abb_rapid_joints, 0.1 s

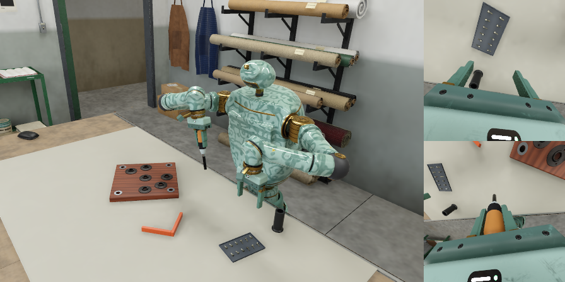R joints 104 27 -69 114 141 -118 129, 424 -41 262, -1 24 -97, 0 -97 -24, 31. L joints 98 62 -76 113 135 -124 95, 472 301 179, -1 0 -100, 0 -100 0, 87. Torso joints 228. Base. Camera 1249 939 863, -61 -68 -42, -75 66 4
T_ROB_R: MoveAbsJ [104.4,26.8,-68.7,113.5,140.7,-118.2,128.7], vmax, fine, tool0;
T_ROB_R: g_MoveTo 31.1;
T_ROB_L: MoveAbsJ [98.3,61.9,-76.4,113.2,135.2,-124.0,94.7], vmax, fine, tool0;
T_ROB_L: g_MoveTo 87.3;
Set_torso [228.2];
Set_base [0.0,0.0,0.0];

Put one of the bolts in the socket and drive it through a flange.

T_ROB_R: MoveAbsJ [98.4,30.8,-61.5,110.9,139.0,-117.6,121.2], vmax, fine, tool0;
T_ROB_R: g_MoveTo 0.3;
T_ROB_L: MoveAbsJ [91.3,60.8,-74.5,107.3,126.3,-119.1,86.1], vmax, fine, tool0;
T_ROB_L: g_MoveTo 98.3;
